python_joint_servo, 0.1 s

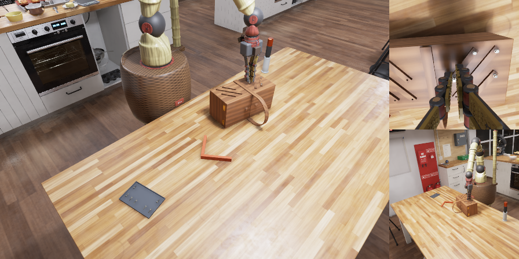R joints -30 4 35 103 -7 33 49, 467 235 944, 9 -2 -100, 23 97 0, 6. Torso joints 225. Base. Camera 1090 -684 1587, -55 49 -67, 68 73 -2
arm.servo_j([-0.531, 0.072, 0.613, 1.804, -0.115, 0.584, 0.858])
arm.gripper.move(0.006)
torso.move(0.225)
base.move(0.000, 0.000, 0.000)

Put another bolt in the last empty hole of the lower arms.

arm.servo_j([-0.531, 0.076, 0.615, 1.803, -0.115, 0.579, 0.859])
arm.gripper.move(0.000)
